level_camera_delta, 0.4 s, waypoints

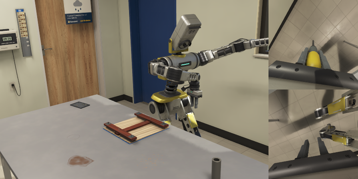R 388 689 1839, -1 100 0, -47 -1 88, 30. L 983 477 1916, 0 100 0, -42 0 -91, 34. Base. Camera 1529, -1 29 96, 100 5 0

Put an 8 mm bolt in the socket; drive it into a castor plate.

R499500499 L499498496500500500466 B399497527
